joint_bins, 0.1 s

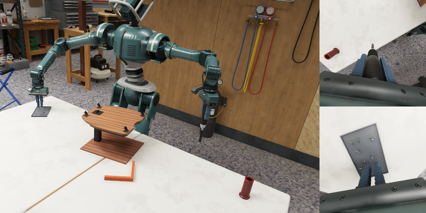R joints 60 58 -90 74 -99 62 -19, 462 -421 47, 0 0 -100, 60 -80 0, 10. L joints 52 91 -51 69 -90 91 -67, 338 669 294, 0 0 -100, -71 -70 0, 35. Torso joints 476. Base. Camera 1405 1003 808, -80 -44 -41, -52 85 10

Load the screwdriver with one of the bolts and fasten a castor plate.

128 127 128 127 128 127 128 23 128 128 128 128 128 128 128 47 128 128 128 128
